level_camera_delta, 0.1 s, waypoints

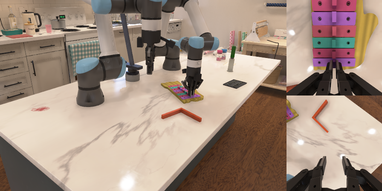R 31 255 890, 0 100 0, -15 0 -99, 42. L 271 468 1144, 0 100 0, 93 0 37, 7. Camera 516, 0 39 92, 100 -1 0

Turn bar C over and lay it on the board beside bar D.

R501501500501500500500 L500503500500500500493
